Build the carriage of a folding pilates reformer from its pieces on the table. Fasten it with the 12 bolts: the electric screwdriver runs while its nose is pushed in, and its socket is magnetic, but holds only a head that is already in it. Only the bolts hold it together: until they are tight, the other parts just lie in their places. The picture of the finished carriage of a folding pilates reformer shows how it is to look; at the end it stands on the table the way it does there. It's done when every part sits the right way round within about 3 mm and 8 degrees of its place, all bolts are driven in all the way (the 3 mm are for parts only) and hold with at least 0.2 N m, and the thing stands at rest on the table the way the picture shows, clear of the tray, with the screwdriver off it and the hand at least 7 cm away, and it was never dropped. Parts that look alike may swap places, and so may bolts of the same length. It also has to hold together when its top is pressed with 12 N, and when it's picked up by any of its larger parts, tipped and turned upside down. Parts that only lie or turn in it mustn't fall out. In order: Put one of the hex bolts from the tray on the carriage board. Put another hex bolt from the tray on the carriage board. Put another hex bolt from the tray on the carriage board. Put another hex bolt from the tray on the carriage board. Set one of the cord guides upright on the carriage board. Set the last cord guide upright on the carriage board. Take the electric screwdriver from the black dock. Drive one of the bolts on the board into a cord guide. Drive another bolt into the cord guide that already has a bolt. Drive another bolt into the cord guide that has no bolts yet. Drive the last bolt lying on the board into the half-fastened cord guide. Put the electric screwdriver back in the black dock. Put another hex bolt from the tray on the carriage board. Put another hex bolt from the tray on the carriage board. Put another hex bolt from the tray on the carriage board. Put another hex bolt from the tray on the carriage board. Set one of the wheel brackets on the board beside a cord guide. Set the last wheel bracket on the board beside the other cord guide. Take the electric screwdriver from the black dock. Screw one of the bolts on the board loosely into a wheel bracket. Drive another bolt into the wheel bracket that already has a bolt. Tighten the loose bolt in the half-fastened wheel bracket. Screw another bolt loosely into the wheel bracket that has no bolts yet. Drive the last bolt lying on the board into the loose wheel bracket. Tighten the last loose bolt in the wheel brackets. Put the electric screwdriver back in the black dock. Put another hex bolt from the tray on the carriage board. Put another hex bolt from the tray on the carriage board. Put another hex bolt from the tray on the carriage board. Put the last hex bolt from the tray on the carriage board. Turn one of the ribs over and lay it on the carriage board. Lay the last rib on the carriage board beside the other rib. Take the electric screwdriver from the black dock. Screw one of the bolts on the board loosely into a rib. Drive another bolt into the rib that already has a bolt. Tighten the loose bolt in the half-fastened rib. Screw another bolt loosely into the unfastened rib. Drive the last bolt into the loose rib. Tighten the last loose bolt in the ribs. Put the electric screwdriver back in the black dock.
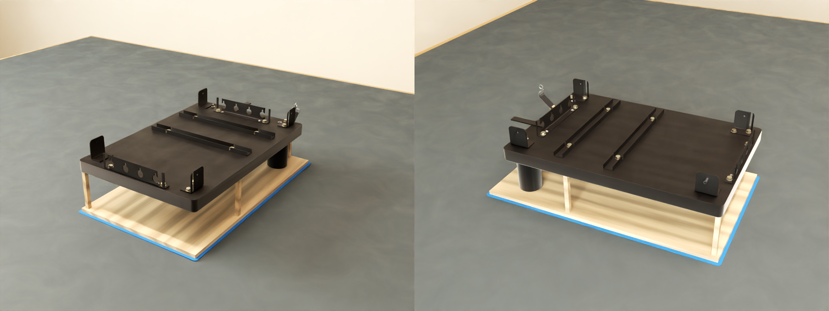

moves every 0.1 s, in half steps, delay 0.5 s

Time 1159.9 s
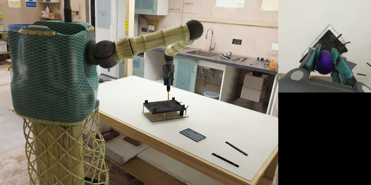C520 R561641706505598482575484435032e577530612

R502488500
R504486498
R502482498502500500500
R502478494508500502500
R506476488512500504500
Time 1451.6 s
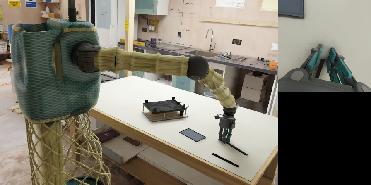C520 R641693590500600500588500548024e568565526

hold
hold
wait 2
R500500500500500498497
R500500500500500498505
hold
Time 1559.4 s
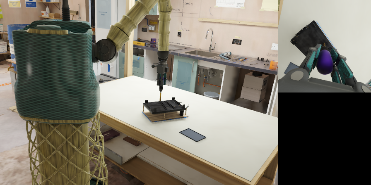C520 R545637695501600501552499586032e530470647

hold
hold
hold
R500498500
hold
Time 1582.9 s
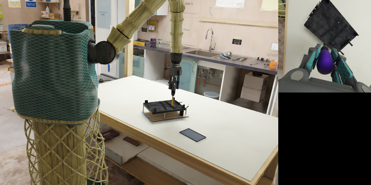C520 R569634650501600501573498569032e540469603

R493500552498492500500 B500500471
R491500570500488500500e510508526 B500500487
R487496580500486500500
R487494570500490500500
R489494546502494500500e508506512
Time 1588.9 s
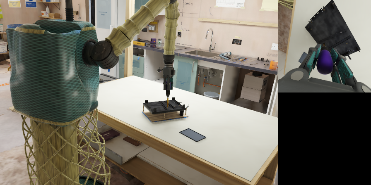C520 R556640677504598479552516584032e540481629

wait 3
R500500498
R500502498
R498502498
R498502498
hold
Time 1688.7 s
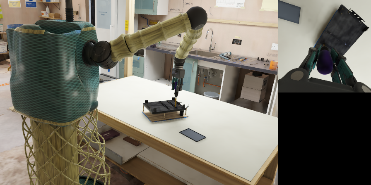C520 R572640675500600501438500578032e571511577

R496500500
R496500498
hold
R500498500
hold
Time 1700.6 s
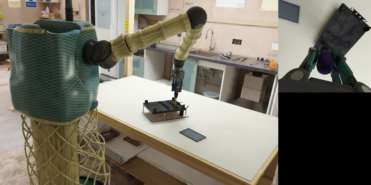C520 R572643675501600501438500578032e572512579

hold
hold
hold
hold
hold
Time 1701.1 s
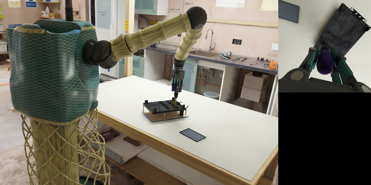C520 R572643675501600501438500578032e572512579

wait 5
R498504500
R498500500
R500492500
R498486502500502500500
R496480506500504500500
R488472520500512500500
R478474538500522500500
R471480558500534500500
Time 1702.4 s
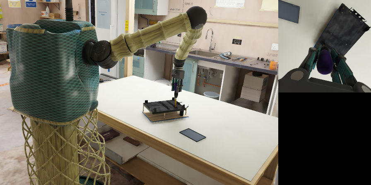C520 R572641675501600501438500578032e572511578

R465482574500544500500
R463484576502546500500
R467488568502540500500
R473492550502532500500
R484496530502520500500
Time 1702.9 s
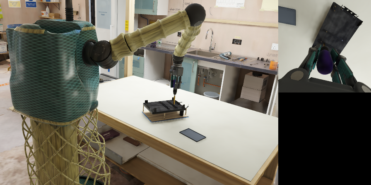C520 R568636683500600501452500588032e569506586

R492498514500510500500
R496498504500504500500
hold
hold
hold
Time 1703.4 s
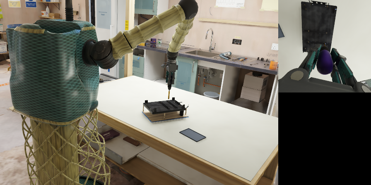C520 R561634699501600501484499599032e564500605

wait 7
R500500500
R502502500
R502506502
R504512502
R504516502
R504516502
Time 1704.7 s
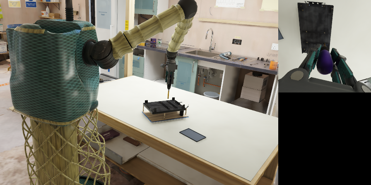C520 R561634699501600501485499599032e563500606

R502514500
R500508500
R498502500
R498498500
hold
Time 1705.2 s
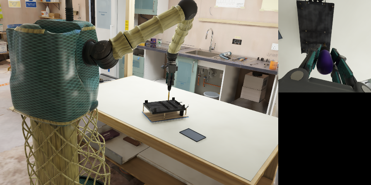C520 R562638700501600501485499599032e564502608

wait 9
R498500500
R498504500
R498508498
R498510498
R498508500500500500500
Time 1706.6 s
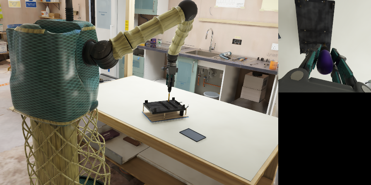C520 R562640700501600501485499599032e565503609

R500506500
hold
R500504500
hold
hold
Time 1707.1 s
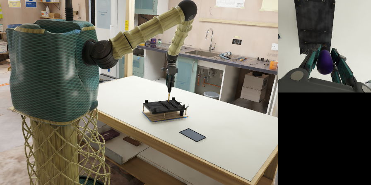C520 R562641700501600501485499599032e564503610

R500504498
R498504498
hold
hold
hold
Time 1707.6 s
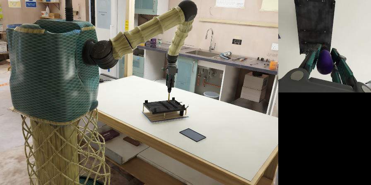C520 R562641700501600501485499599032e565504610

R500504500
hold
hold
hold
Re506510496
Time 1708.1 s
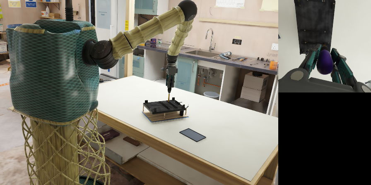C520 R562641700501600501485499599032e565503609

hold
hold
R500506500
R498510500
hold
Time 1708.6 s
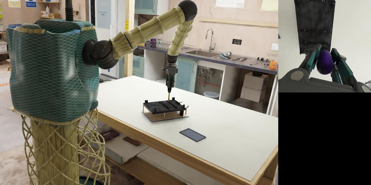C520 R562641700501600501485499599032e565504609

hold
R500508500
hold
hold
hold
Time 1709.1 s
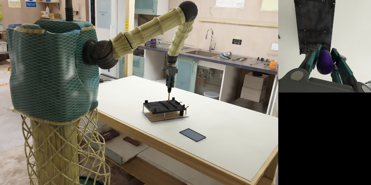C520 R562642700501600501485499599032e565504609

R498508500
hold
R500508500
R500510500
hold
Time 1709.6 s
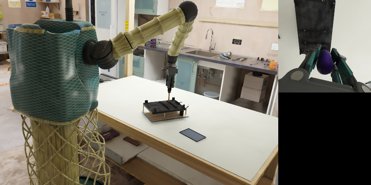C520 R562642700501600501485499599032e565505609

hold
hold
hold
hold
hold
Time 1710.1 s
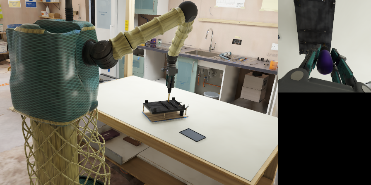C520 R562642700501600501485499599032e565505609

hold
R498510500
hold
hold
hold
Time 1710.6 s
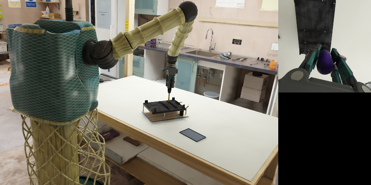C520 R562642700501600501484499599032e566505609

hold
hold
Re510518490
hold
hold
hold
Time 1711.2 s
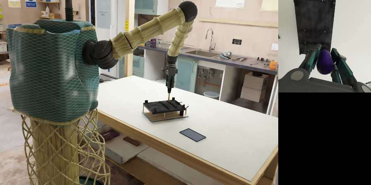C520 R562643700501600501485499599032e565505610

hold
hold
hold
hold
hold
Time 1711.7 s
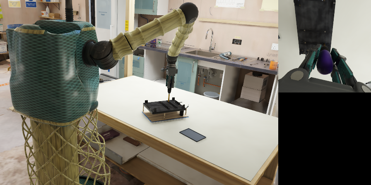C520 R562643700501600501485499599032e566507608

hold
hold
hold
hold
hold
hold
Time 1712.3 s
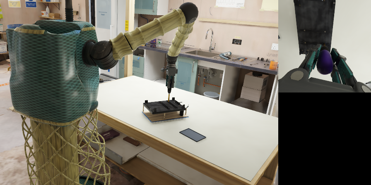C520 R562643700501600501485500599032e566507608

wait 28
R500508500
R500500498
R500488498
R500474498
R500456500
R498454500
R496466500
R498482500
hold
hold
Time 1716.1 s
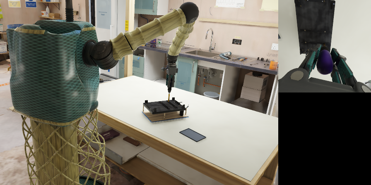C520 R562639699501600501485499599032e566504604

hold
hold
hold
hold
R500498500 B500500501
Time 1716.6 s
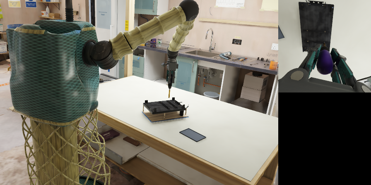C520 R562633699501600501485499599032e565503603

R494498508500498500500 B500500510
R478498528500494500500 B500500525
R459498555500490498500 B500500540
R445496569500490498500 B500500553
R441496563500490498500 B500500562
R447494547500490500500 B500500566
R460494529500492500500 B500500567
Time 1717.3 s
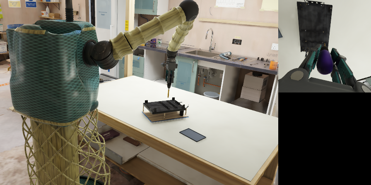C520 R557633707500600502480499598032e564503611

R482498512 B500500564
R508500496 B500500555
R530498482502504502500 B500500543
R548494469502510502500 B500500529
R565496457500512500500
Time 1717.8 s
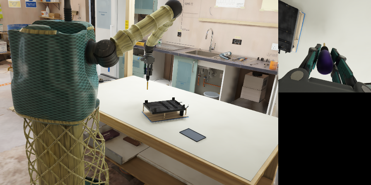C520 R510632753501600501450500586032e546502664

R575498455500512500500
R566498461500510500500
R538498476500506500500
R514496490
R502496496498502498500
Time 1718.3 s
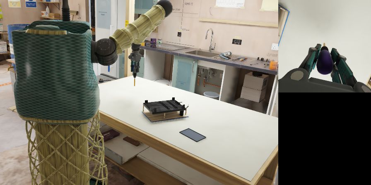C520 R496633763501600501443499582032e541502677

hold
hold
hold
hold
hold
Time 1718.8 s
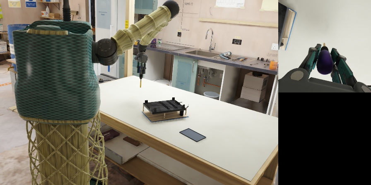C520 R506633756500600501447499585032e547503668

hold
hold
hold
R488498500500496500500
R472496502500492500500
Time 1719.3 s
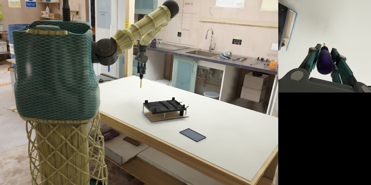C520 R506633756501600501448499585032e547503668

R448496507500484500500
R426494511500478500500
R410494513500474500500
R402494511500468500500
R398494511500468500500
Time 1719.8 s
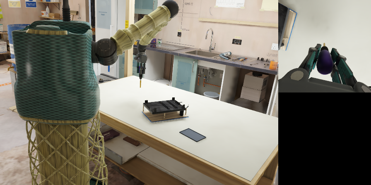C520 R504633756501600501445499584032e546503670

R396494511500468502500
R396494515500466502500
R400496517500466500500
R400496517502468500500
R398496517502468502500
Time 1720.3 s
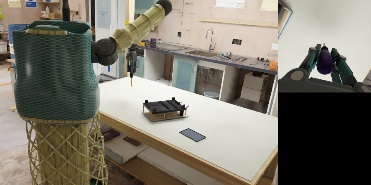C520 R480632760501600501425500566032e535501682

R396494517500468502500
R396492515500468502500
R396494513500466502500
R400494511500466502500
R400496511502468500500
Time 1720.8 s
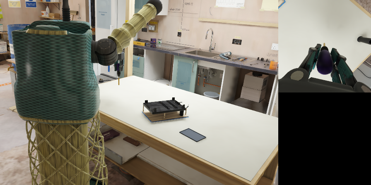C520 R452631765501600501408500540032e519501696

R396496513502468500500
R394496513500468500500
R396494511500468502500
R400494511500468502500
R404494513502470502500
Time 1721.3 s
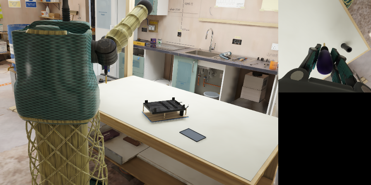C520 R423630769500600501400500509032e502504709

R420502511502474502500
R440508507500480500500
R468510504500488500500
R488508502
R498504500
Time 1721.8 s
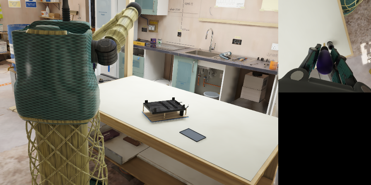C520 R395629773499600501402500478032e483510719

hold
hold
hold
hold
hold
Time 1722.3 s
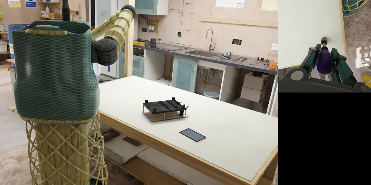C520 R386632775499600501405500468032e477514722

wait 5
R498500498
R498504498
R500512498
R502520500
R502530500
R500540500
R500548498e488522512
R500552498
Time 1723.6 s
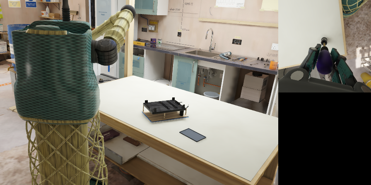C520 R386633775499600501405500469032e477514723

R500550500
R502548500
R502542500
R502534498
R500524500
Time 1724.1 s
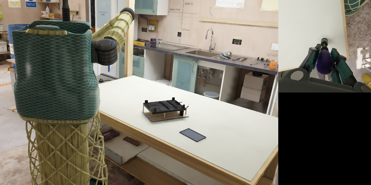C520 R387644775499600501405500469032e474520726

R498512500
R500506500
hold
hold
hold
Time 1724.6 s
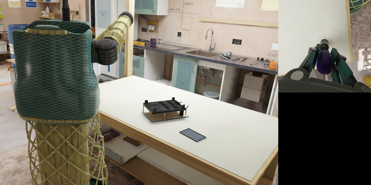C520 R387656775499600501405500469032e472527728

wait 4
R498500498
R498504500
R500506500
R500504500
R500504500500498500518
hold
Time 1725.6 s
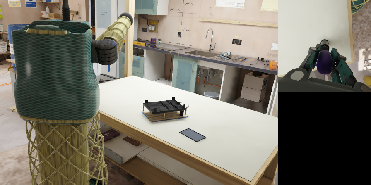C520 R387658775499600501405500469032e472528729

hold
hold
hold
hold
R500496498
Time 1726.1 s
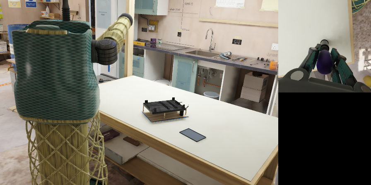C520 R387659775499600501405499468037e472529729

R502490498
R502478500
R500466500
R498454498500500500505
R496442498
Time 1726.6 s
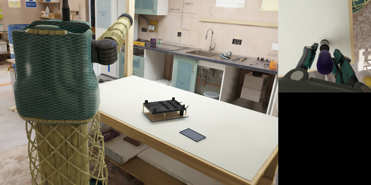C520 R387659775499600501405500468050e472529729

R498440500e508462484
R498450498
R498460500
R500474500
R500486500
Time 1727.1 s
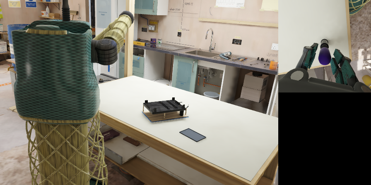C520 R387649775499600501405500468055e474522726

R498494500500500500503
R498498500
hold
R500500500500500500495
hold
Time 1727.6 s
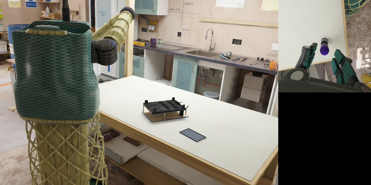C520 R387639774499600501405500468055e476517724

hold
hold
hold
hold
hold
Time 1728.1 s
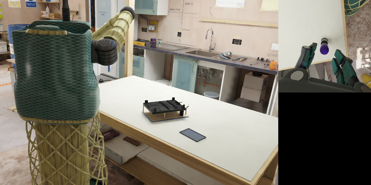C520 R387639775499600501405500468054e475517724

hold
hold
hold
hold
hold
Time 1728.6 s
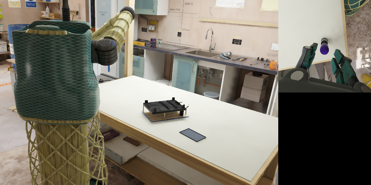C520 R387639775499600501405500468054e475517724

hold
hold
hold
hold
hold
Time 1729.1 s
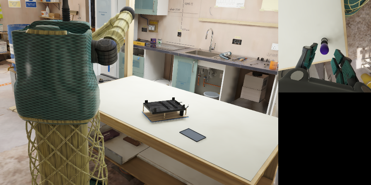C520 R387639775499600501405500468054e475517724

done
